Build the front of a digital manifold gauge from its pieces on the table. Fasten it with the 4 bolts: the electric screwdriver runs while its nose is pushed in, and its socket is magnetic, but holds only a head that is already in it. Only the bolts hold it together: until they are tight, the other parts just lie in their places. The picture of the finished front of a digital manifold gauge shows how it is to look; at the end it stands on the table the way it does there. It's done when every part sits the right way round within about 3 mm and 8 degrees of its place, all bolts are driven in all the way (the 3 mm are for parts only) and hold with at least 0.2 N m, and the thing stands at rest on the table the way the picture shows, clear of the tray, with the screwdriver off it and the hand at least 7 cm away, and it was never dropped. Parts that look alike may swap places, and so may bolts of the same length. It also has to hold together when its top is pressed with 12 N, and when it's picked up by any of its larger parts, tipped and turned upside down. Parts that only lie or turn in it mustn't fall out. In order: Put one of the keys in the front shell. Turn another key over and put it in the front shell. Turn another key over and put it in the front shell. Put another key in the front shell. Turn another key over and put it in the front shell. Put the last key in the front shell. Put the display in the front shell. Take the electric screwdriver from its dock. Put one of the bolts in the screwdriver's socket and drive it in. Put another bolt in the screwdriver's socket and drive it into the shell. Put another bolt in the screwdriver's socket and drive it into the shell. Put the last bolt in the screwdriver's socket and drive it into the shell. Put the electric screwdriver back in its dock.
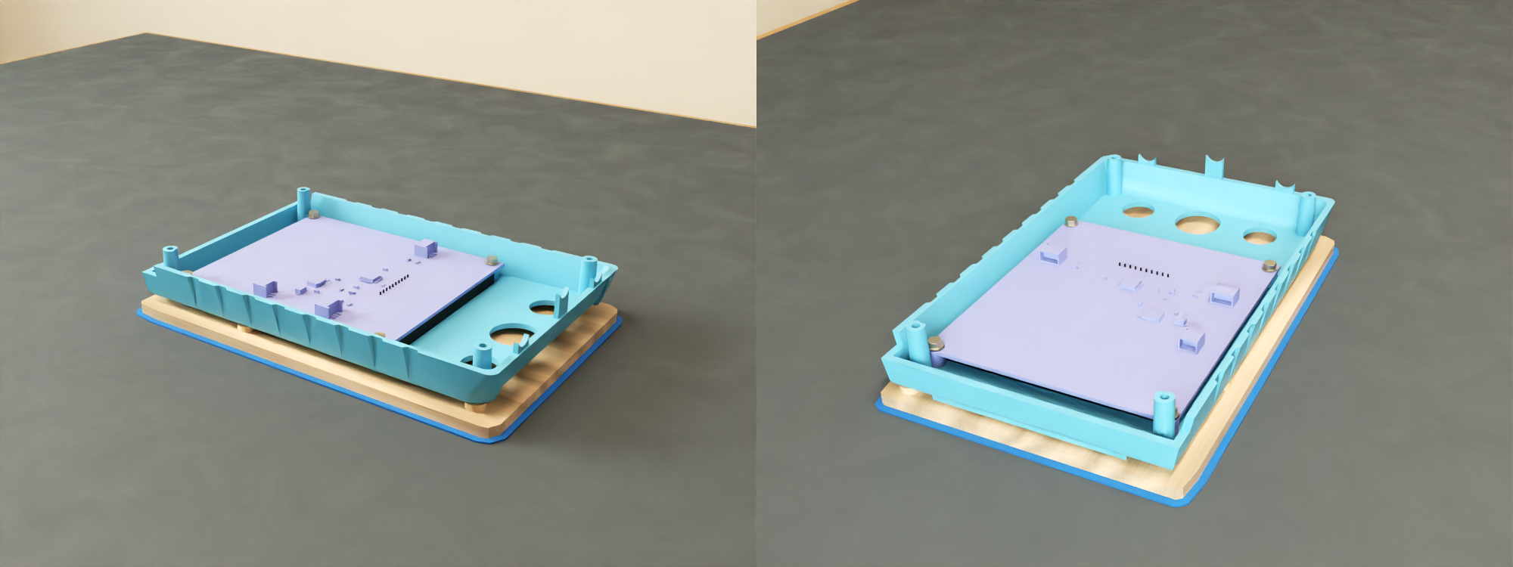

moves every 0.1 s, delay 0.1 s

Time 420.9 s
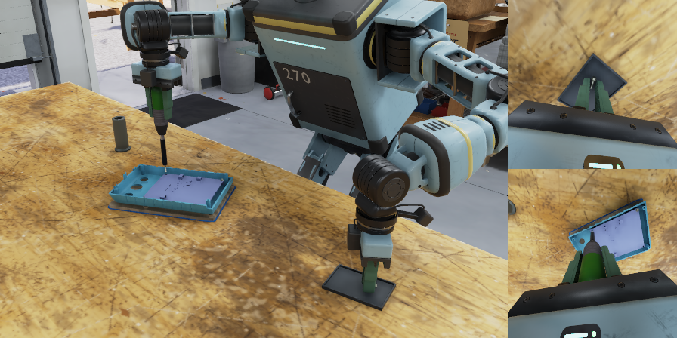C525 R443603537500600499590500456034e423562610 L550648428500600500487500401011e617573462

hold
hold
hold
hold
L500500500500500500489
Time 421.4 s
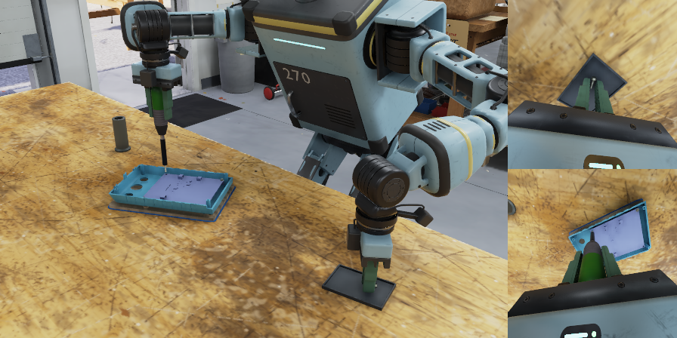C525 R443603537500600499590500456034e423562610 L550648428500600500487500401010e617573462

L500500501
hold
hold
hold
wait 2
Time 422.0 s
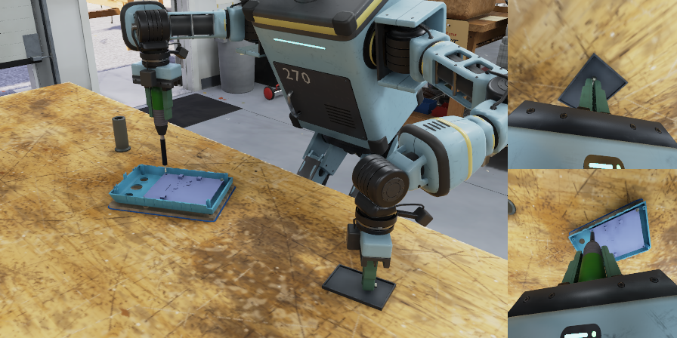C525 R443603537500600499590500456034e423562610 L550648429500600500487500401003e617573462

hold
hold
hold
hold
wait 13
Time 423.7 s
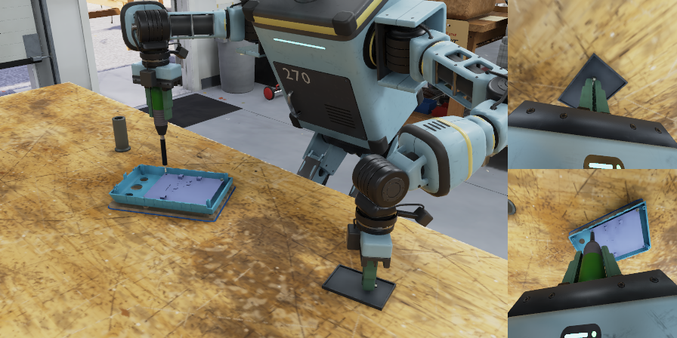C525 R443603537500600499590500456034e423562610 L550648429500600500487500401003e617573462

hold
R500500500
R501502501
R501503502
R500503502
R500504501
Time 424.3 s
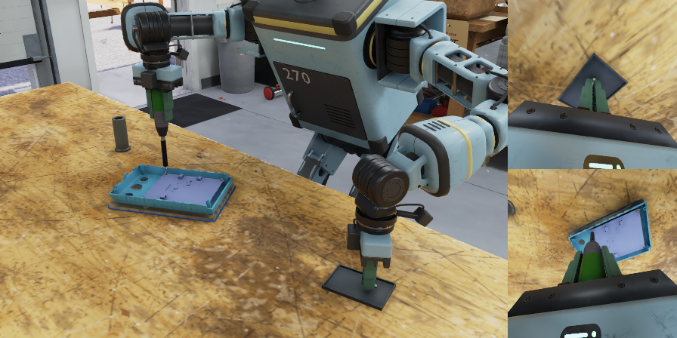C525 R443605537500600499590500456034e422562611 L550648429500600500487500401003e617573462

R500504500
R500504500
R500504500
R500504500
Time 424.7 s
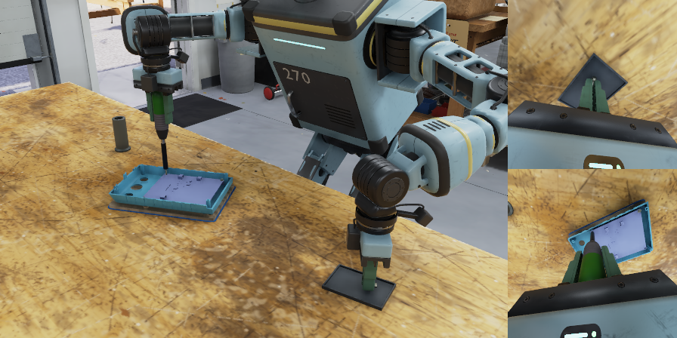C525 R443607537500600499590500456034e422564611 L550648429500600500487500401003e617573462

R500503500
R500503500
R500503500
R500503500
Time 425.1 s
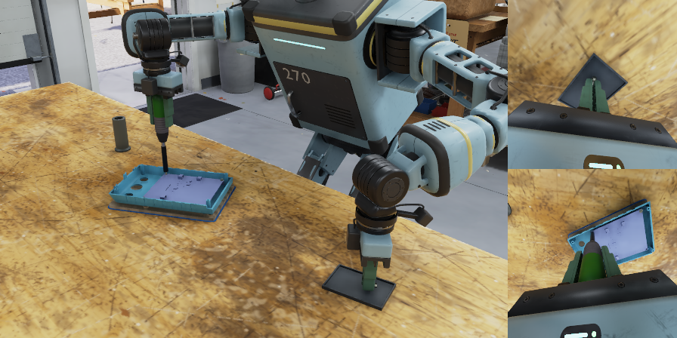C525 R443609537500600499590500456034e422565611 L550648429500600500487500401003e617573462

hold
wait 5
R500503500
R500504500
R500504500
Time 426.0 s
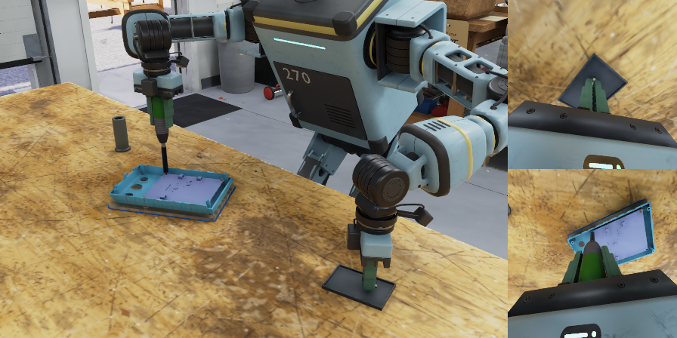C525 R443609537500600499590500456034e422565611 L550648429500600500487500401003e617573462

R500504500
R500505500
R500505500
R500505500
